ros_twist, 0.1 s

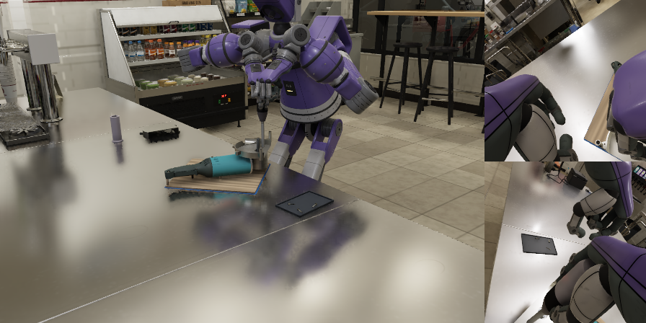R 435 150 232, 1 7 -100, 72 69 5, 29, tips 15 23 124, 24 67 125, 6 67 125, -10 43 55. L 510 230 258, 0 0 -100, -98 18 0, 7, tips 17 -31 106, 18 -63 108, 6 -44 74, -10 -40 66. Base. Camera 1621 1036 572, -72 -60 -34, -63 78 -2

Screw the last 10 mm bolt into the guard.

right_twist: {linear: {x: 0.000, y: 0.000, z: 0.000}, angular: {x: 0.00, y: 0.00, z: 0.00}}
right_gripper: {position: 0.014}
right_thumb: {thumb_x: 0.000, thumb_y: 0.000, thumb_z: 0.000}
right_index: {index_x: 0.000, index_y: 0.000, index_z: 0.000}
right_middle: {middle_x: 0.000, middle_y: 0.000, middle_z: 0.000}
right_ring: {ring_x: 0.000, ring_y: 0.000, ring_z: 0.000}
left_twist: {linear: {x: 0.000, y: 0.000, z: 0.000}, angular: {x: 0.00, y: 0.00, z: 0.00}}
left_gripper: {position: 0.007}
left_thumb: {thumb_x: 0.000, thumb_y: 0.000, thumb_z: 0.000}
left_index: {index_x: 0.000, index_y: 0.000, index_z: 0.000}
left_middle: {middle_x: 0.000, middle_y: 0.000, middle_z: 0.000}
left_ring: {ring_x: 0.000, ring_y: 0.000, ring_z: 0.000}
cmd_vel: {linear: {x: 0.000, y: 0.000}, angular: {z: 0.00}}
